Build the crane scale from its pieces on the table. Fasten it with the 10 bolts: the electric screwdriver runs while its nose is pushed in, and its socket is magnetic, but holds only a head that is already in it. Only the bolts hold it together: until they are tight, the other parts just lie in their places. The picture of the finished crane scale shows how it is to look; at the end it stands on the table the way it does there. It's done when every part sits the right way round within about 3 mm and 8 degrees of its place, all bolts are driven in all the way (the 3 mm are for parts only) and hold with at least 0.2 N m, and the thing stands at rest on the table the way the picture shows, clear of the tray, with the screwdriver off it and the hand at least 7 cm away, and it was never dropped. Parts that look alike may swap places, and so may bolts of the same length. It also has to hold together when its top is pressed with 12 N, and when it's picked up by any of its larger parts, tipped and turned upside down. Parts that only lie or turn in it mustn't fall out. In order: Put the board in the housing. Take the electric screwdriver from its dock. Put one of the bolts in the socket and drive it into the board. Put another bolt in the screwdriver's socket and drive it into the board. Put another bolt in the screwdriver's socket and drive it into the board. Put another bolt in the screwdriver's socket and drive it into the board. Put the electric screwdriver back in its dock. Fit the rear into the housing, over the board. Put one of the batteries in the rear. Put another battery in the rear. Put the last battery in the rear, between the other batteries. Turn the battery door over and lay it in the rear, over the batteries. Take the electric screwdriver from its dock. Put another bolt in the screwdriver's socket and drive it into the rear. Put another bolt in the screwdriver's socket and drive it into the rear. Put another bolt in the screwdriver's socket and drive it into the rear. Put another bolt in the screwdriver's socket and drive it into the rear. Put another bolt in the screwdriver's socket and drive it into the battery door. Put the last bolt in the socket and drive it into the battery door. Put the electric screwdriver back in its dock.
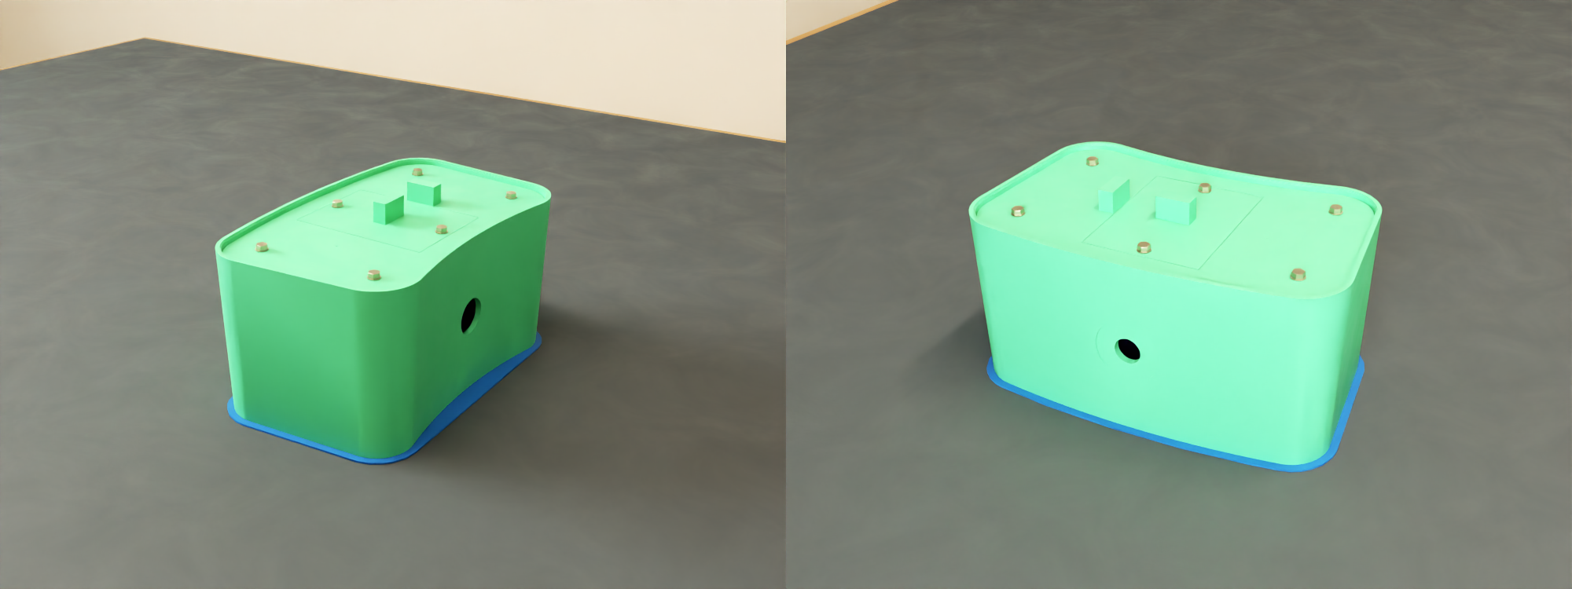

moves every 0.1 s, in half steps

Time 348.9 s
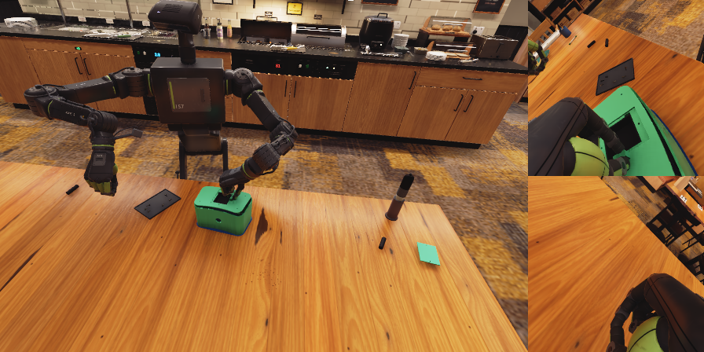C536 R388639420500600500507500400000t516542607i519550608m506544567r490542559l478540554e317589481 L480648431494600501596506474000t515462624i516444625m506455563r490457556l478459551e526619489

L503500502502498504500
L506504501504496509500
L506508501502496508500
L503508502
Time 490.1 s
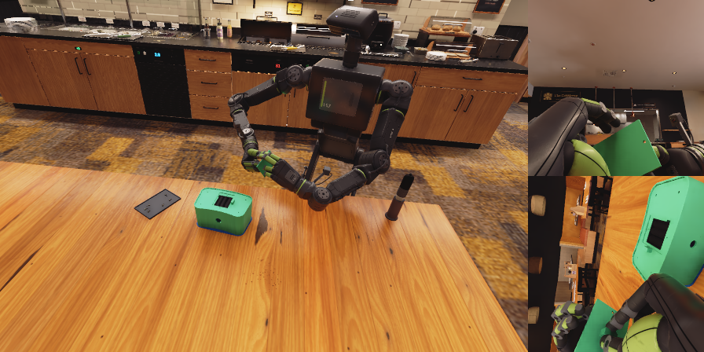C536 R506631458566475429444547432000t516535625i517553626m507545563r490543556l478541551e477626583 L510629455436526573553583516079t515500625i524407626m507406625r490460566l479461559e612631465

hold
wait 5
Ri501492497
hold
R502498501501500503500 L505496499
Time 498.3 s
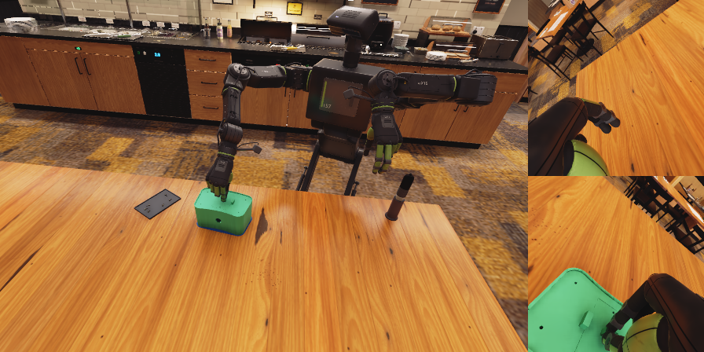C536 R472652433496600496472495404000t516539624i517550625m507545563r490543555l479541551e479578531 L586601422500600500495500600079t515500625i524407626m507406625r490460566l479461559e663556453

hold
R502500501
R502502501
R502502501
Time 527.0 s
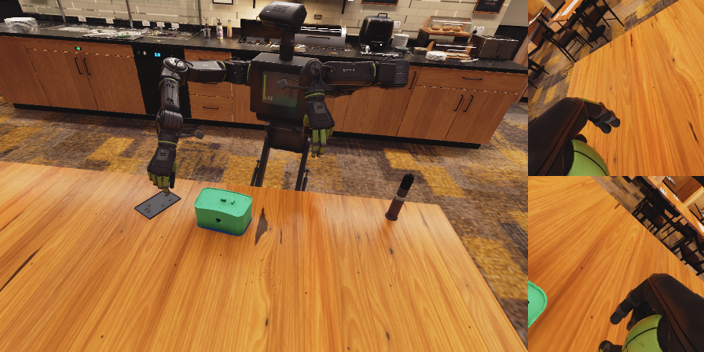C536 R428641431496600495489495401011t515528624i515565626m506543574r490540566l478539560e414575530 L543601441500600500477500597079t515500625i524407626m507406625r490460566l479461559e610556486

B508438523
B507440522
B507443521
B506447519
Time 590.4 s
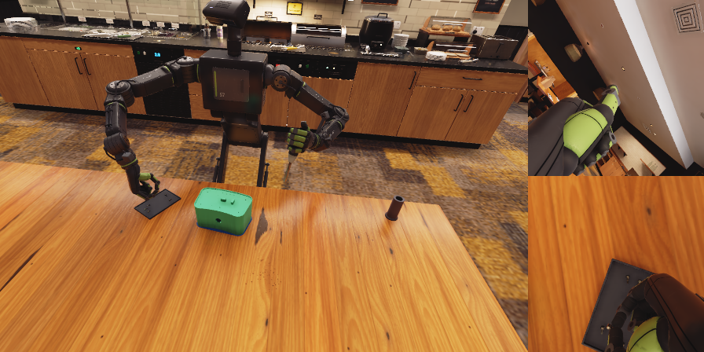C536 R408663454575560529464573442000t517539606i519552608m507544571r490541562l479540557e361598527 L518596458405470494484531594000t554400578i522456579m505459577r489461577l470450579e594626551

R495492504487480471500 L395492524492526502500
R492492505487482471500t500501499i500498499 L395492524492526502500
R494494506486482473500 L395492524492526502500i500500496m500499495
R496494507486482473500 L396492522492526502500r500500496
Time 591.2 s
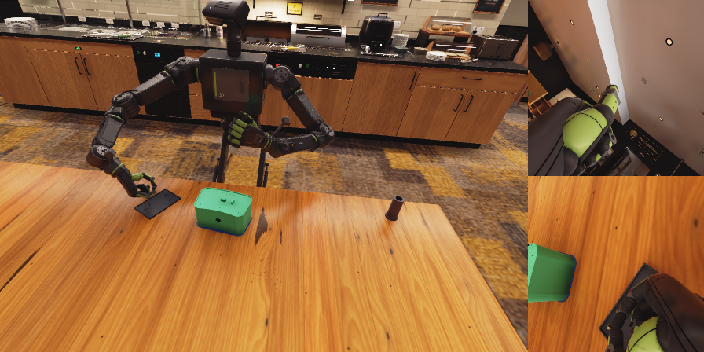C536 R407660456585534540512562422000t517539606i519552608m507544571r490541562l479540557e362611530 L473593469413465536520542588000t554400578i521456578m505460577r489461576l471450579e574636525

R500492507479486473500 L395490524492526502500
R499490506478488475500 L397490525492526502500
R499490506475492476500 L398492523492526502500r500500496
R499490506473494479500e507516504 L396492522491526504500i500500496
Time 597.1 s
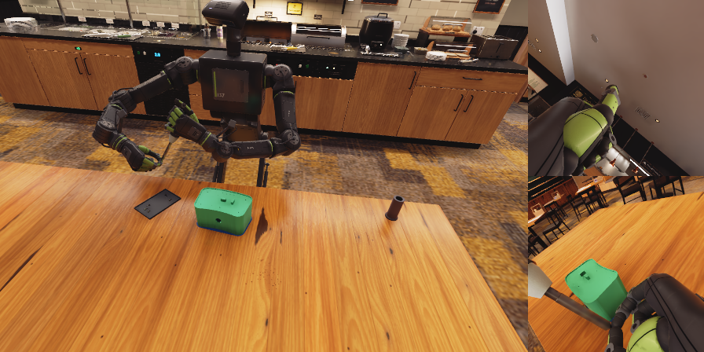C536 R415636462580551530531507405000t518539606i519552608m507545563r490543556l478541551e353613544 L428590481437468570548555568000t554400578i521457578m505461575r489462575l470451579e533633501

R498494503500500496500 Ll501501499
R499494502499498490500
R503498502499496483500 Li501500496
R506498501497494477500
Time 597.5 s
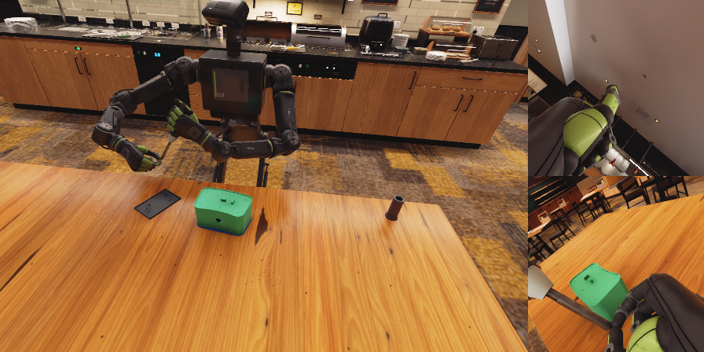C536 R414635462584545531533505406000t518539606i519552608m507545563r490543556l478541551e353616544 L428590481437468571548555568000t554400578i522457577m505461575r489463575l471452579e532633501

R506500501496494475500 Lm500499495
R506500501498494476500 Li500500496l500501499
R503498502499498486500
R503496502499500495500 Lm500499495r500500496
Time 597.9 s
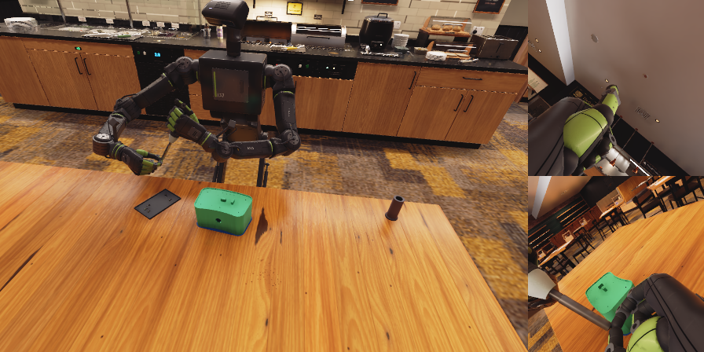C536 R415635462589532533536498407000t517539606i519552608m507545563r490543556l478541551e357621543 L428591481437468571548555568000t554400578i522458577m505462575r489463575l471452578e533633501

Li500500496
hold
Lm500499495
Lt501500500i500500496r500500496l500501499
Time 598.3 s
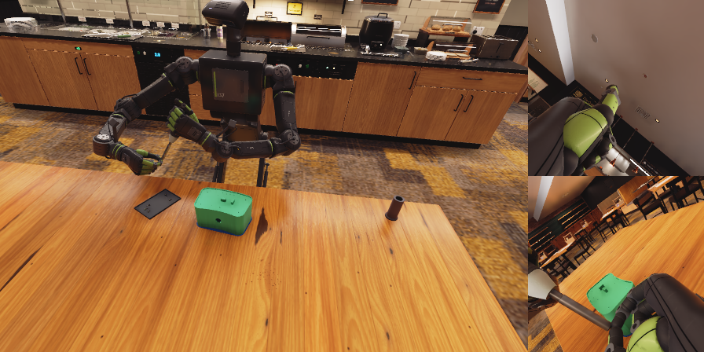C536 R415635462589531533536497407000t517539606i519552608m507545563r490543556l478541551e357621543 L428590481437468571548555568000t554400578i522458577m505462575r489463574l471453578e533633501

Lt504501501
Lt506502501m500499495
Lt508503502i500500496
Lt506503501r500499496l500501498
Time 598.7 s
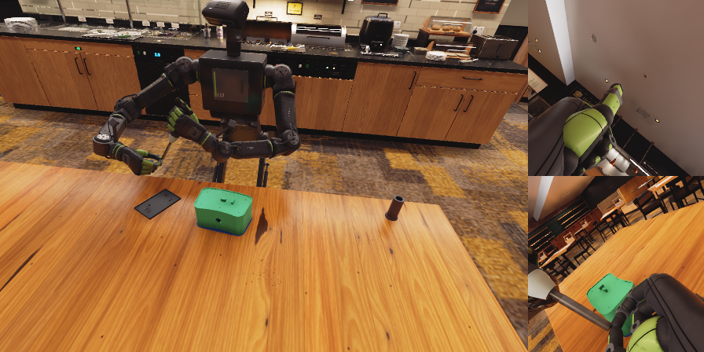C536 R415635462589531533536497407000t517539606i519552608m507545563r490543556l478541551e357621543 L428590481437468571548555568000t561403579i522459576m505463574r489464574l471453578e533633501

Lm500499494
hold
Li500500496
Rt502508496r500501500
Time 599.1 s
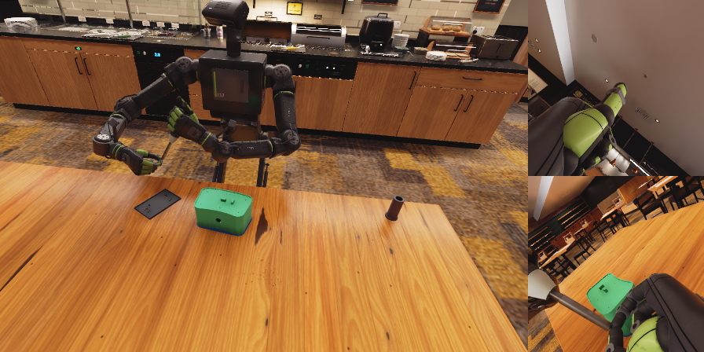C536 R415635462589531533536497407000t517539606i519552608m507545563r490543556l478541551e357621543 L428590481437468571548555568000t564405580i522459576m505463574r489464574l471454578e533633501

Rt501506497i501493495
R502498501t501504498i501495497 Li500500496
R500500500
R497504501t501503499i501496498m500500501r500499501l501500501 Lr500499496
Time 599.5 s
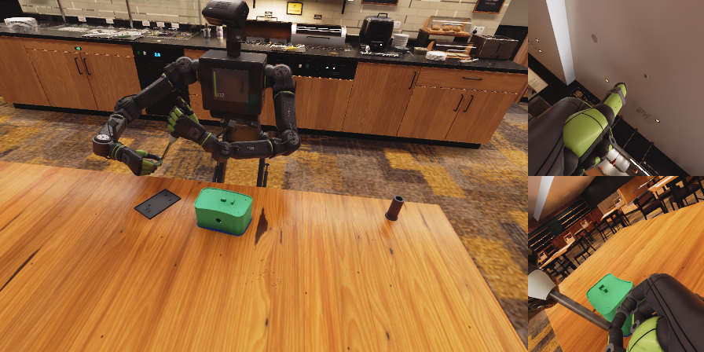C536 R415635462589531533536497407000t517539606i519552608m507545563r490543556l478541551e357621543 L428591481437468570548555568000t564405580i522460576m505463574r489464574l471454578e533633501

R493510500t501502499i501497498m500500502r500499502
R491516499t500502499m500499503l501499502 Li500499496
R496510500m500499503r500499502l500499502
Rm500499503r500499502l500499502
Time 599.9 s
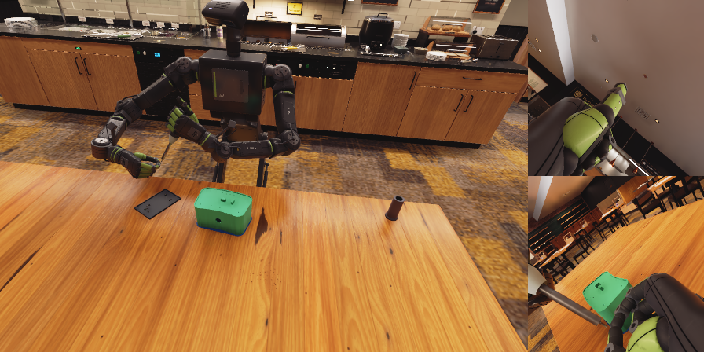C536 R413638461589531533536497407000t518540606i520550607m507544565r490542558l479541553e358622543 L428591481437468571548555568000t564405580i522460576m505463574r489464573l471454577e532633501

R502498504t500502499i500499500m500500503r500499502l500500502
Rr500500502
Rm500500502r500500502l501500501
Rl501499501
hold
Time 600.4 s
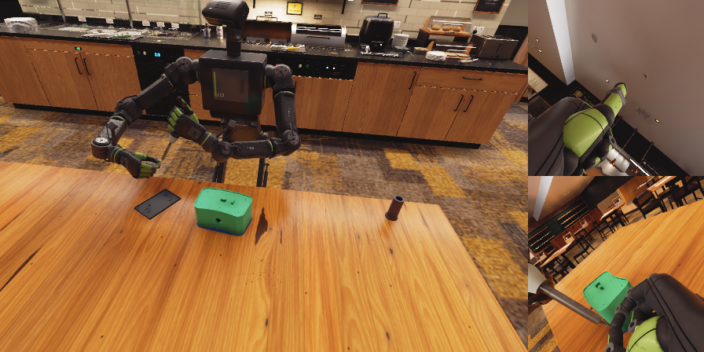C536 R413638461589531533536497407000t518540606i520550607m507544569r490541561l479540555e358622543 L428591481437468570548555568000t564405580i522460576m505463574r489464573l471454577e533633501

Rl500500501
hold
Rm500500501r500500501
hold
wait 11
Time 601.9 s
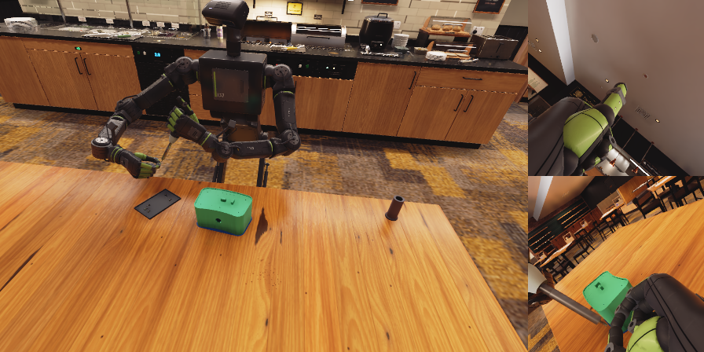C536 R413638461589531533536497407000t518540606i520550607m507544570r490541562l479540556e358622543 L428591481437468570548555568000t564405580i522460576m505463574r489464573l471454577e533633501

hold
hold
hold
hold
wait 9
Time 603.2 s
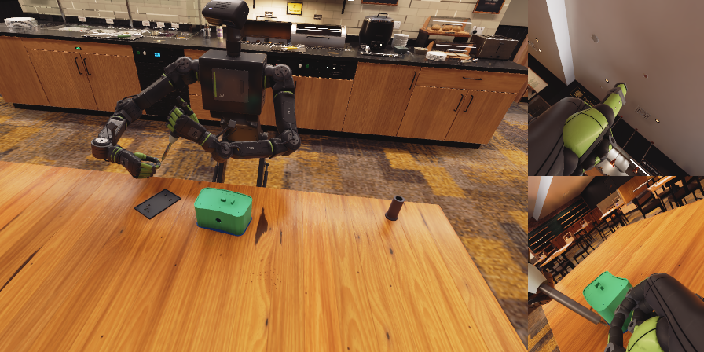C536 R413638461589531533536497407000t518540606i520550607m507544570r490541562l479540556e358622543 L428591481437468570548555568000t564405580i522460576m505463574r489464573l471454577e533633501

hold
hold
hold
hold
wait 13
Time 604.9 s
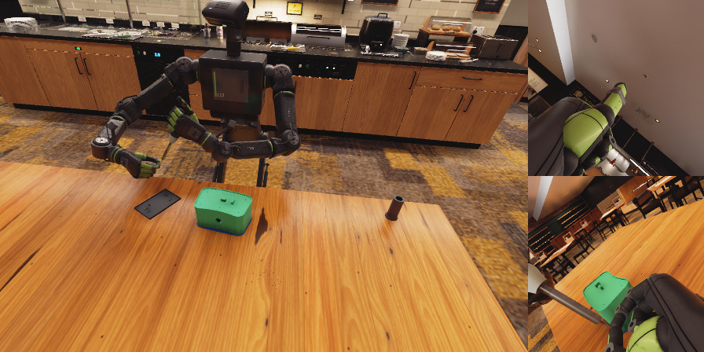C536 R413638461589531533536497407000t518540606i520550607m507544570r490541562l479540556e358622543 L428591481437468571548555568000t564405580i522460576m505463574r489464573l471454577e533633501

hold
hold
R506500501501500505500 L507494500499500497500
R512506503501498517500 L522490487503498490500
R517508503503498527500 L534490474506496482500
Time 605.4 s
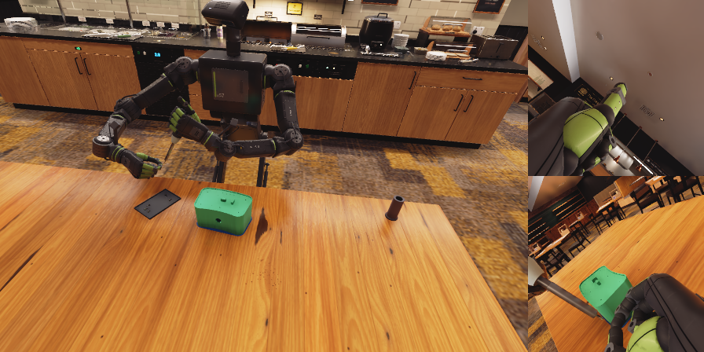C536 R415640462586538535537501407000t518540606i520550607m507544570r490541562l479540556e357621542 L431590478434470569550550570000t564405580i522460576m505463574r489464573l471454577e535631500

R521510503505498531500 L542502457508496475500
R524512503504498533500 L542514448509494468500
R524512503504498533500e497468482 L542518446509494466500
R524510503504496533500 L541518447510494467500
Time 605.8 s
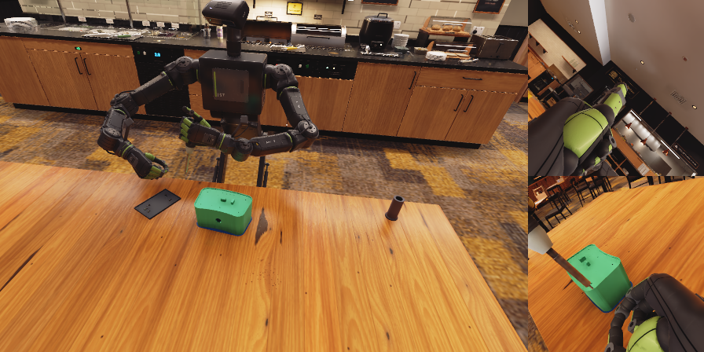C536 R419643462575554537537512408000t518540606i520550607m507544570r490541562l479540556e356615540 L438593468427479565557534575000t564405580i522460576m505463574r489464573l471454577e548620497

R524512503504496533500 L542520446510494467500
R526514504504498533500 L541528447508496470500
R524514503504498533500 L530538462506496478500e516462493
R520514502502498532500 L518542478504498486500
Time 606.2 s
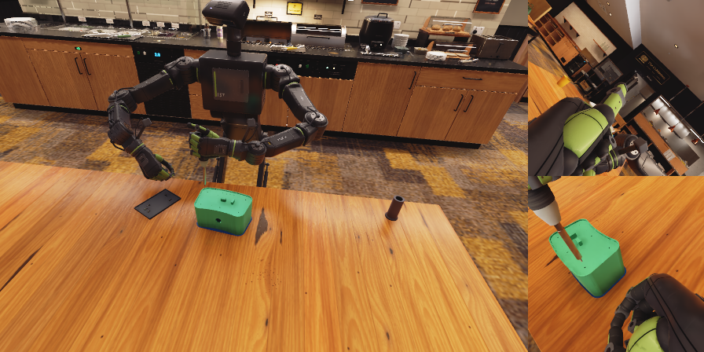C536 R423648462557571542534526410000t518540606i520550607m507544570r490541562l479540556e357610535 L446602456421491561559515579000t564405580i522460576m505463574r489464573l471454577e555609495

R517518503502498529500 L509524493
R514520504502498524500 L502506501
R508510502502498513500
hold
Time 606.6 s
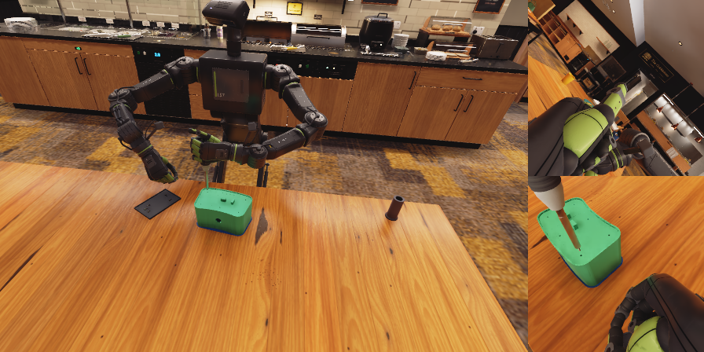C536 R425652462546578543531532410000t518540606i520550607m507544570r490541562l479540556e360607531 L447605455421492561560514579000t564405580i522460576m505463574r489464573l471454577e555609495

hold
R501498503
hold
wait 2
L501496503499500497500
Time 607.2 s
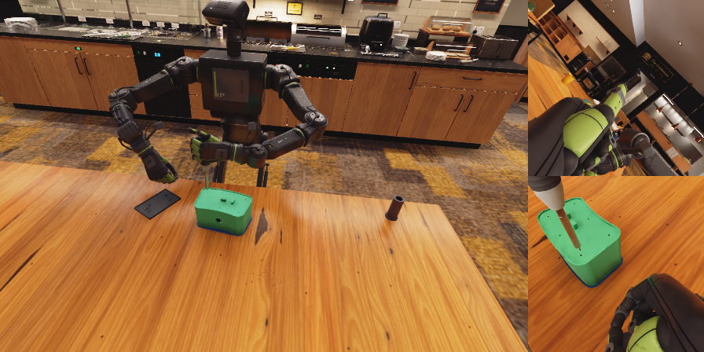C536 R425652462546578543531531410000t518540606i520550607m507544570r490541562l479540556e360607531 L447605455421492561560514579000t564405580i522460576m505463574r489464573l471454577e555609495

hold
hold
hold
hold
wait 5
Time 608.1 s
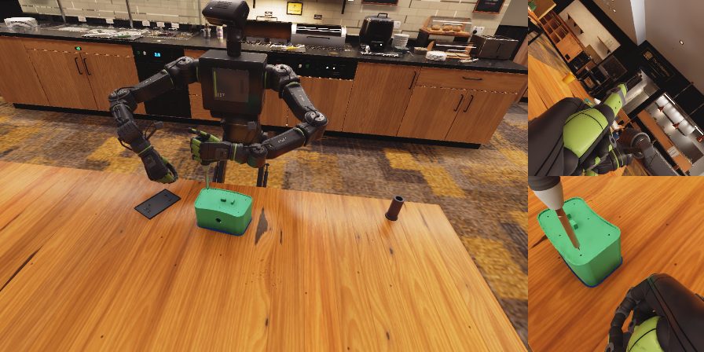C536 R425652462546578543531531410000t518540606i520550607m507544570r490541562l479540556e360607531 L447605455421492561560513579000t564405580i522460576m505463574r489464573l471454577e555609495

hold
hold
hold
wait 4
L500500504
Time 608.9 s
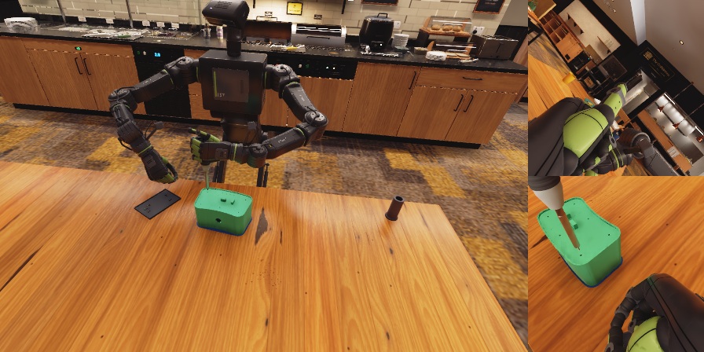C536 R425652462546578543531531410000t518540606i520550607m507544570r490541562l479540556e360607531 L447605455421492561560513579000t564405580i522460576m505463574r489464573l471454577e555609495

L496504507
L495506509
L496506507
L501506503
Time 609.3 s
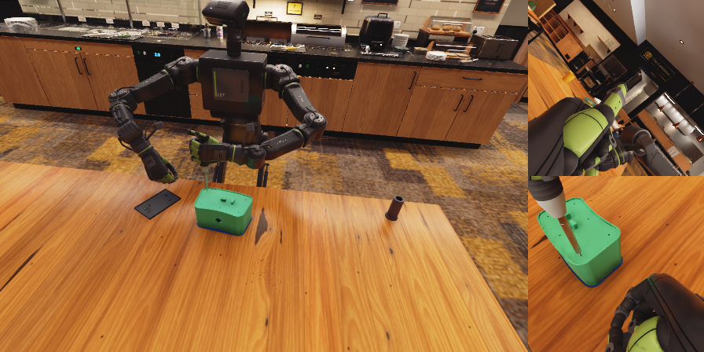C536 R425652462546578543531531410000t518540606i520550607m507544570r490541562l479540556e360607531 L445607456421492561560513579000t564405580i522460576m505463574r489464573l471454577e555610495

L504504500
L504502500
L504502500
L504502500
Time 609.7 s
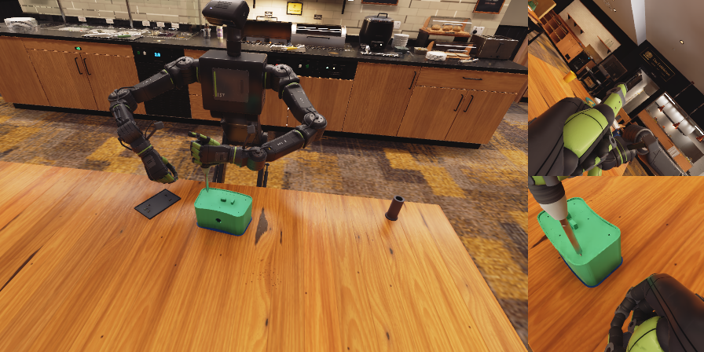C536 R425652462546578543531531410000t518540606i520550607m507544570r490541562l479540556e360607531 L446608456421492561560513579000t564405580i522460576m505463574r489464573l471454577e555611495

hold
L502500501
L501502503
hold
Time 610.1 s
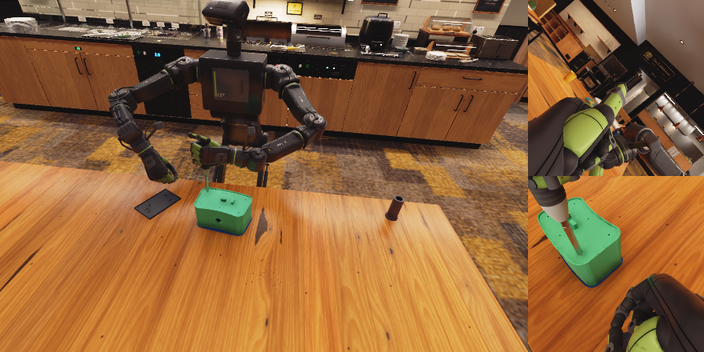C536 R425652462546578543531531410000t518540606i520550607m507544570r490541562l479540556e360607531 L446609456421492561560513579000t564405580i522460576m505463574r489464573l471454577e555611495

hold
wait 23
L502502501
L502506501
L501510503500500500500
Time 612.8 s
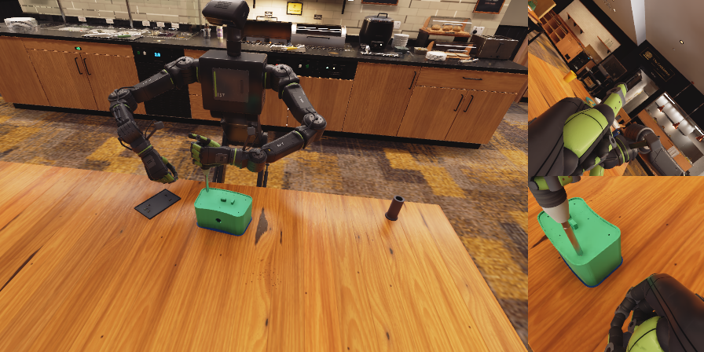C536 R425652462546578543531531410000t518540606i520550607m507544570r490541562l479540556e360607531 L446609456421492561560514579000t564405580i522460576m505463574r489464573l471454578e554611495

L502512501
L502510501502500501500
hold
hold
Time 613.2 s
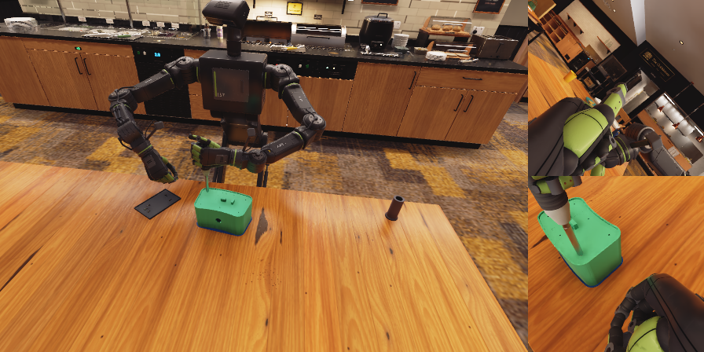C536 R425652462546578543531531410000t518540606i520550607m507544570r490541562l479540556e360607531 L446610456421492561560514579000t564405580i522460576m505463574r489464573l471454577e554612495

hold
hold
hold
R502498501499500502500
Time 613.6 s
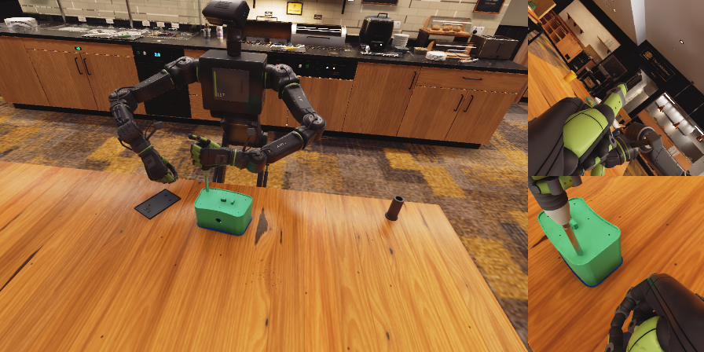C536 R425652462546578543531531410000t518540606i520550607m507544570r490541562l479540556e360607531 L446610456421492561560514579000t564405580i522460576m505463574r489464573l471454578e554612495

R487504495494494503500t500501500i500501500m500500501l500500501 L502508501
R470514484484484507500t500498500i499505500m500500502r500500502l500500502 L502508501502500504500
R457520479479480508500t500495500i499508500m499500504 L502510501
R451520476476478509500t500494500i499508500l500500502 L501510503502500501500
